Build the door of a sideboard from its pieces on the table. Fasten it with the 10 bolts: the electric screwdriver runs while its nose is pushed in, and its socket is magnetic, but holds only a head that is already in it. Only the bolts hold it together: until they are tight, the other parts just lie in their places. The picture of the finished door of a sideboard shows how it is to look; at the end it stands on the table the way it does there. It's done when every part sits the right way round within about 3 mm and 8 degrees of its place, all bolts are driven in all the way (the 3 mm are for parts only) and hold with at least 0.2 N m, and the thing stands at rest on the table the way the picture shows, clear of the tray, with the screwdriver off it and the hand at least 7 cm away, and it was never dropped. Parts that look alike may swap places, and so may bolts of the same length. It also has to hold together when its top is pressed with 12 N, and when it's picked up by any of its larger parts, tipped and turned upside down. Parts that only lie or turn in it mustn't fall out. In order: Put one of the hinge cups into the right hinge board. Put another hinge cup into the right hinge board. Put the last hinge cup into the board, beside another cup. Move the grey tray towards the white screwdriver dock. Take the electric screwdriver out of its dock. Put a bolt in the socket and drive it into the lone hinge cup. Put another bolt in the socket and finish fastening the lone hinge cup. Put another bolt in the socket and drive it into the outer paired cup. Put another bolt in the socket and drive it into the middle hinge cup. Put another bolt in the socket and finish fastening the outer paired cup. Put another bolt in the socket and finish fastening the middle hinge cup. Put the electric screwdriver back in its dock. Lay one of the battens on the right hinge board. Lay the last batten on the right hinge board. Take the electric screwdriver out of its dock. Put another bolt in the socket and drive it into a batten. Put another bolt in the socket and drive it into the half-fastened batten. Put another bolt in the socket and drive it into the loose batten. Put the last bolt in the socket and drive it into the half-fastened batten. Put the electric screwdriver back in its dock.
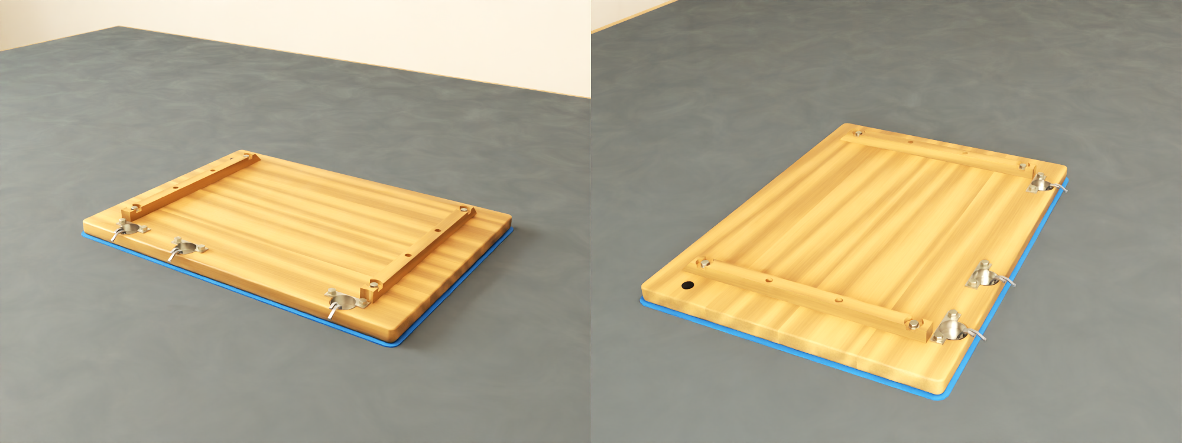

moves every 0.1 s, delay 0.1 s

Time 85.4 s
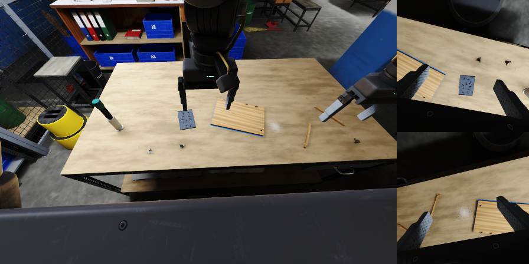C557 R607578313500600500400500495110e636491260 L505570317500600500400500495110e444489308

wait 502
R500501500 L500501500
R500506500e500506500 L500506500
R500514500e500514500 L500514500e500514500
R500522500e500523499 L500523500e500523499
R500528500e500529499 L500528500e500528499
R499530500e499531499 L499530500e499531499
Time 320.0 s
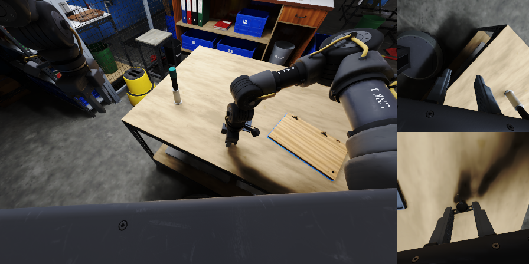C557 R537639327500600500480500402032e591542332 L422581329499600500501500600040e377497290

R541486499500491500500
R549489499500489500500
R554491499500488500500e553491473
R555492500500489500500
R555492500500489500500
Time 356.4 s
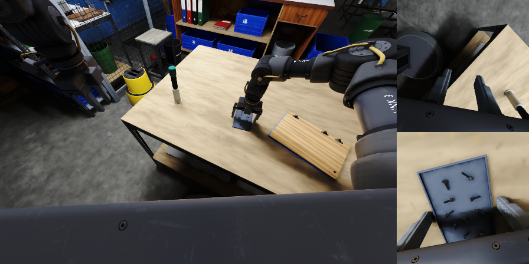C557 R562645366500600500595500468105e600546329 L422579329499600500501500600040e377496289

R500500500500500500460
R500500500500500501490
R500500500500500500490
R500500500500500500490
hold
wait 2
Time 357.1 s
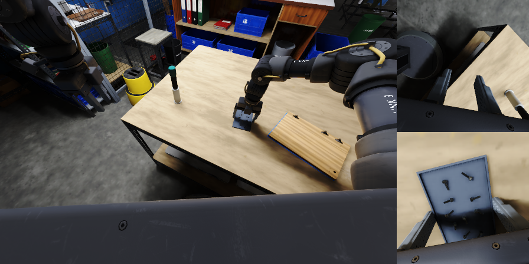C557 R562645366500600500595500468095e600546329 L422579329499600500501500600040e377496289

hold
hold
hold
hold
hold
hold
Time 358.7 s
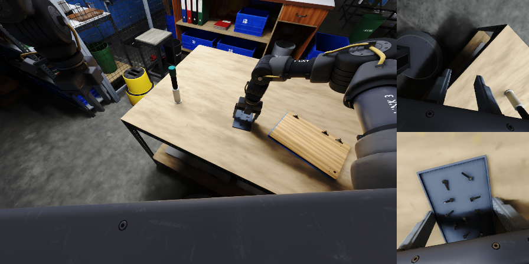C557 R562645366501600500595500468095e600546328 L422579329499600500501500600040e377496289

R496483499500498501500e499486500
R493479499500496500500 Le500499501
R487478499500494500500
R483480497500492500500
R477481497500490500500
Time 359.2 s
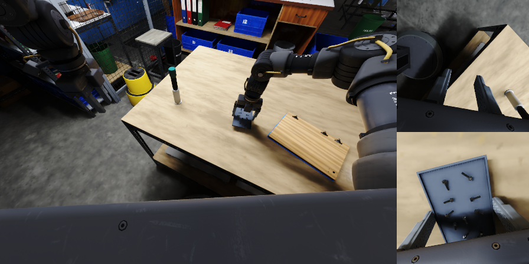C557 R558638366500600500596500474095e598541329 L422579329499600500501500600040e376496289

R474484495500488500500
R469488494500486500500
R465489494500483500500e475491507
R463491493500482500500
R462491492500482500500
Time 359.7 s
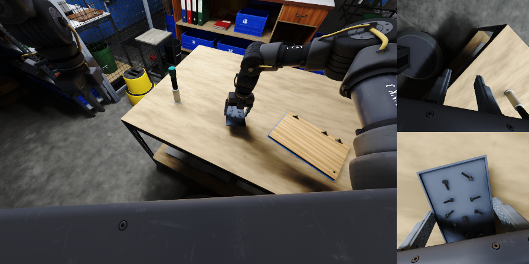C557 R544633363500600500600500498095e587538332 L422580329499600500501500600040e376496289

R462493491500482500500e471493505
R462493492500482500500
R462494493500482501500
R461494494501482501500
R462496493501482500500
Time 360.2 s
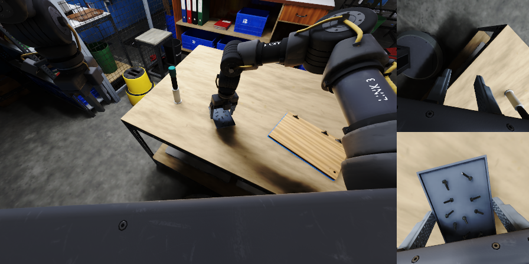C557 R527630360500600499596500526095e575535334 L422579329499600500501500600040e377496289

R462498492500482500500
R463499492500483500500e464498500
R462500493500482500500
R462501493500482500500
R463502493500482500500
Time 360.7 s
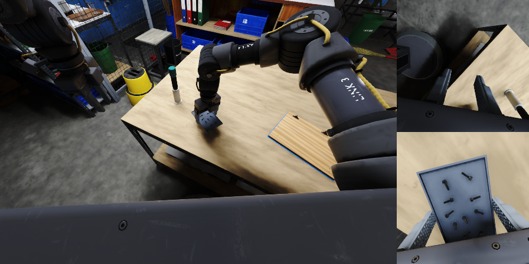C557 R508631357500600500583500555095e558535334 L422579329499600500501500600040e377496289

R463502493501483501500
R463502493501482501500
R466503493500483500500
R469505493500485500500
R473506494500488500500
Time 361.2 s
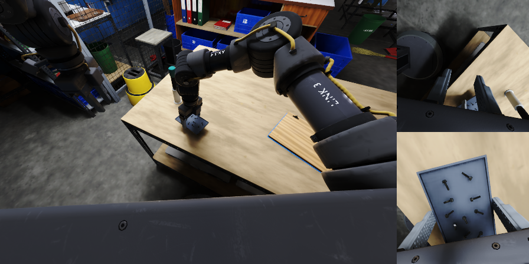C557 R488634354500600500560500580095e537538331 L422579329499600500501500600040e377496289

R477508495500489500500
R483508497501492500500
R487509498501494500500
R493510499500496500500
R496510498e495514499
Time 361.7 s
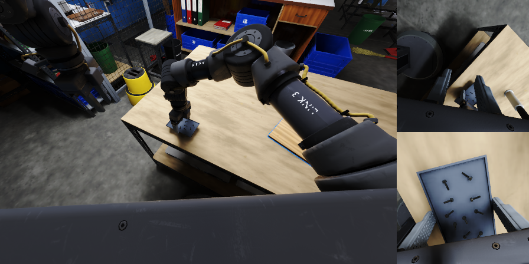C557 R478639352500600500548500588095e529541328 L422579329499600500501500600040e377496289

R499508499 Le500500500
R500506499
R501504499
R499499500
hold
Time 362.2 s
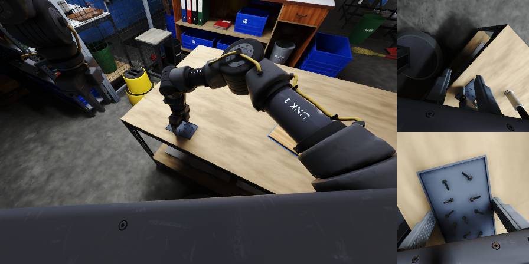C557 R477645352500600500546500589095e527548328 L422579329499600500501500600040e377496289

R500499500
hold
hold
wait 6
R500501499500500500514
hold
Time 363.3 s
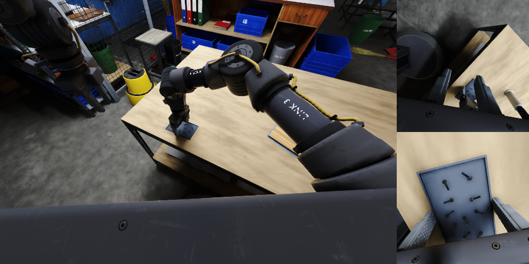C557 R477645352500600500546500589095e527548328 L422579329499600500501500600040e377496289

hold
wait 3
R500500500
R500498500
R498495501
R495488503
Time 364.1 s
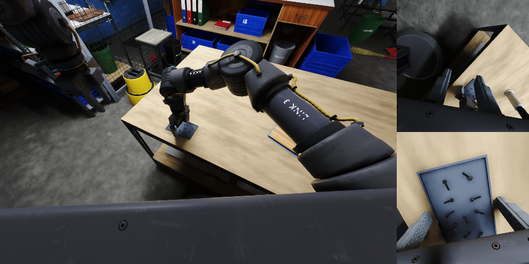C557 R477645352500600500546500589109e527548328 L422579329499600500501500600040e377496289

R492481504
R490477505
R490476505
R491480505
R493485503
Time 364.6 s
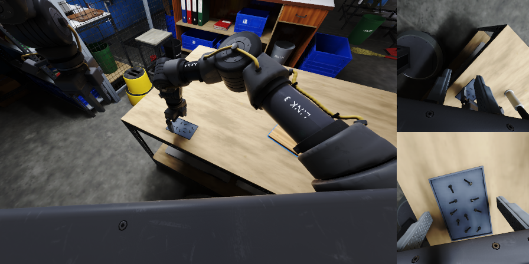C557 R473635354500600500546500589109e522542326 L422579329499600500501500600040e377496289

R497491502
R499496501
hold
hold
hold
hold
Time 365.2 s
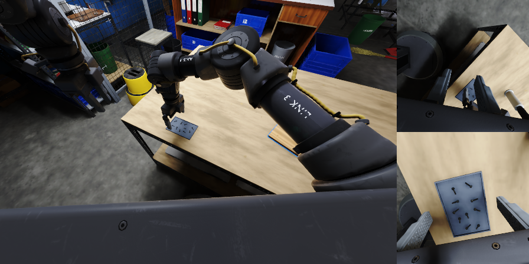C557 R471632355500600500546500589109e521540325 L422579329499600500501500600040e377496289

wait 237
B500500502
R497500499500499500500 L498500498500499500500 B500500510
R489500497500497500500 L491500493500498500500 B500500524
R478500494500495500500e479521490 L482500487500496500500 B500500539
R474499489501494501500e483548491 L475500481500494500500 B500500552
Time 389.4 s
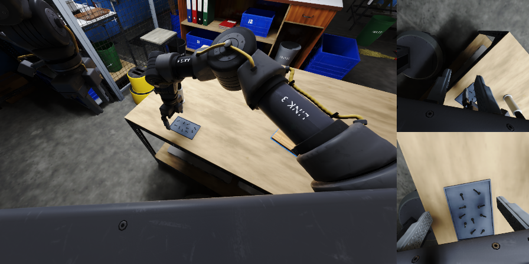C557 R467632354500600500543500590109e516543323 L418579326499600500498500600040e373497286

R477501485502495502500 L475500480500493499500 B500500562
R486500486501494503500 L479500482500494500500 B500500570
R488497489501494503500e499506499 L485498485500495500500 B500500575
R540630445475510495500e499599478 L489499488 B500500576
R492503495503500501500e498507498 L493500493500498500500e495500494 B500500574
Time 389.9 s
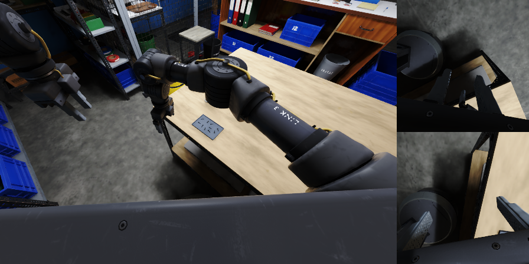C557 R461639348496600498537504593109e515560322 L409580319500600500489500599040e364500278

R499482498500497499500e502450505 L500501500 B500500568
R492456513507496501500e499460505 L506499504500501501500 B501500559
R556622458474513492500e502598481 L511497507500503501500 B500500546
R546570511489512495500e501562492 L519499516500505501500e515493518 B500500534
R522486516500503495500e502459504 L524503521499506500500 B500500518
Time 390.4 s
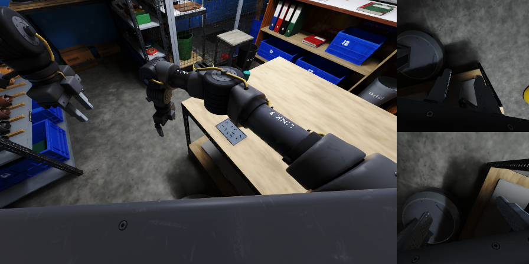C557 R467651348498600492543508590109e515568321 L412581322499600500492500600040e368499282

R501433528509500498500e507428513 L525501522500507500500e522498519
R511453505504501497500e517443513 L522497515501506500500
R522497501500505499500e521483511 L517500508501505500500e516501512
R516499504500503500500e514483507 L512497508
R507501504 L506501506
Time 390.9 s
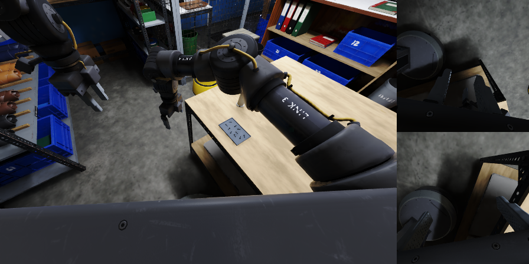C557 R471632355500600501545500589109e521544326 L421579329499600500501500600040e376496289

Re499486498
hold
R501498498
hold
hold
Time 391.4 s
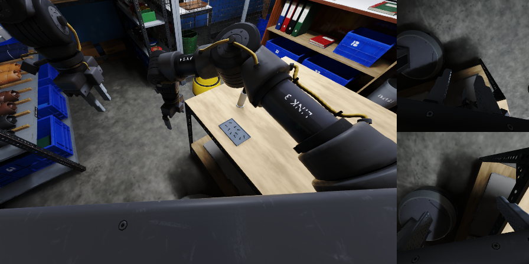C557 R471632355500600500546500589109e521539325 L422579329499600500501500600040e377496289

L500500501
hold
hold
hold
hold
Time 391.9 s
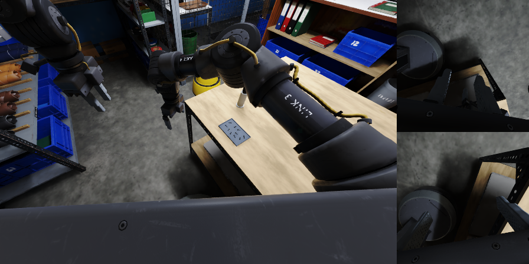C557 R471632355500600500545500589109e521539325 L422579329499600500501500600040e377496289

hold
hold
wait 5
R500499500
hold
hold
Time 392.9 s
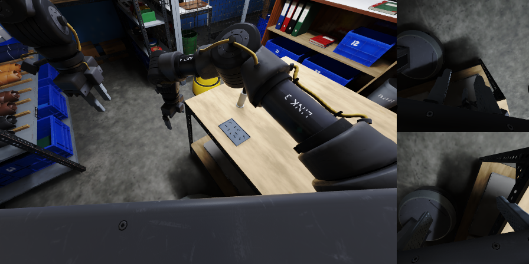C557 R471632355500600500545500589109e521539325 L422579329499600500501500600040e377496289

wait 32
R501500500500500500460
R504498501500502500500
R508494503500506500500
R516488506500511500500
R525483509500516500500
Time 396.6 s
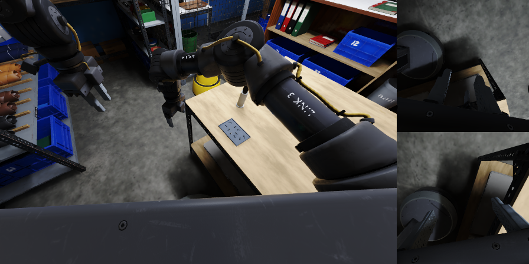C557 R473630356500600500550500587087e523539326 L422579329499600500501500600040e377496289

R534478513500522500500
R540473516500526500500
R543471517500528500500
R544470517500529500500e537476505
R544470517499529500500e535473502
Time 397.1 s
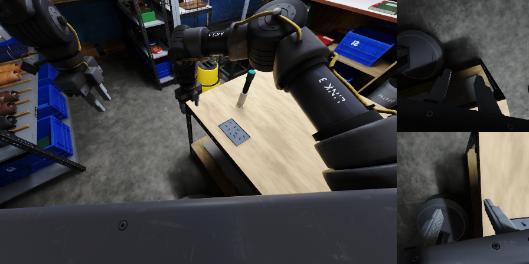C557 R494616364500600501584500555069e543529331 L422579329499600500501500600040e377496289

R543471516499528500500e531473499
R543471516499529500500
R543472516500529500500e529477496
R544473517500528500500
R545475517500528499500e525481495
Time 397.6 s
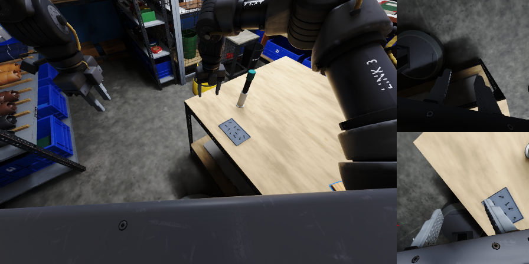C557 R516602372500600500600500508069e559517330 L422579329499600500501500600040e377496289

R545478517500528500500e522485495
R547478519500529500500
R547480519500529500500
R547480518499528500500e515490496
R548481518499528499500
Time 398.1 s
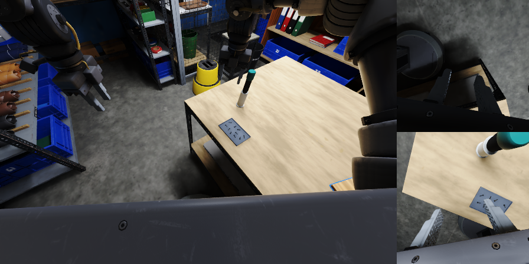C557 R536592380500600500593500463069e569512328 L422578329499600500501500600040e377496289

R547480518500528499500
R542484517500526499500
R536489517500522500500e497502501
R526497516500516500500
R517501515501511499500e489506503
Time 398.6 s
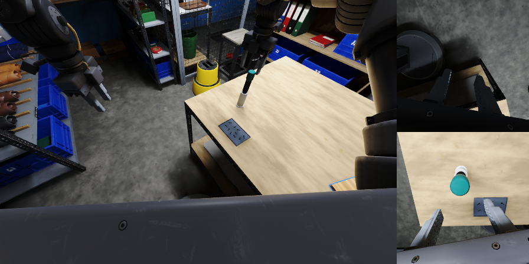C557 R557585389499600499568500427069e572511328 L422579329499600500501500600040e376496289

R508504511
R503504507
R501503504500500500500
hold
hold
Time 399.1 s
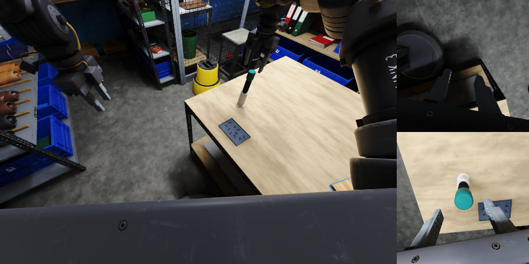C557 R561586393500600500563500422069e568514329 L422579329499600500501500600040e377496289

hold
hold
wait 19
R500501500500500500492
R501504500
R502509500500500500486
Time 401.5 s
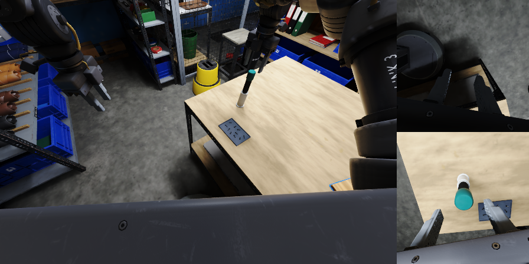C557 R561586393500600500563500423068e567514329 L422579329499600500501500600040e377496289

R504515500
R504520500
R504526500
R502529500
R501529500
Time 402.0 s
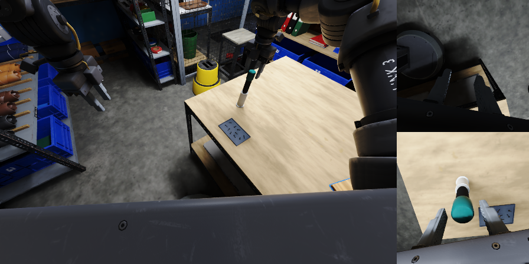C557 R562596393500600500563500423055e571518330 L422579329499600500501500600040e377496289

R500525500
R500519501
R500513501500500500460
R500507500500500500460
R500503500500500500460
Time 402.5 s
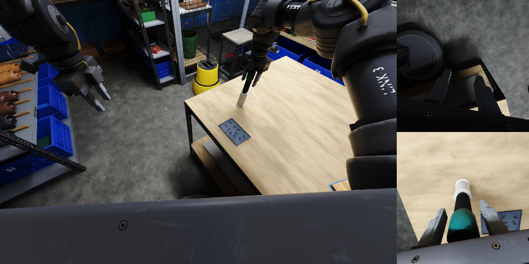C557 R562606394500600499563499423053e573525332 L422579329499600500501500600040e377496289

R500500500500500500460
R500499500500500500461
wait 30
R500497500
R500491500
R500483500
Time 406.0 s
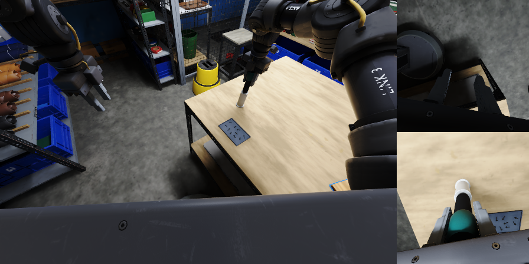C557 R562606394500600499563499423035e573524332 L422579329499600500501500600040e377496289

R500473499501500500500
R500466497502500500500
R499461495503500500500
R500460492505500500500
R500461491507500500500
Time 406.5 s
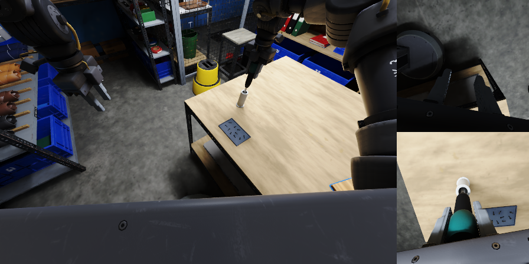C557 R562592393500600503563502422035e576514328 L422579329499600500501500600040e377496289

R501462490507500500500
R500469490506500501500
R499478493505500501500
R499488496
hold
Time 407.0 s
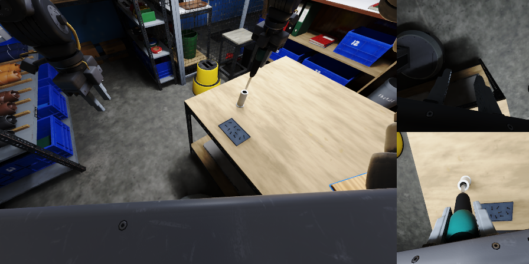C557 R562577389500599513563511423035e586504322 L422579329499600500501500600040e377496289

hold
R500499499
R500498499
hold
hold
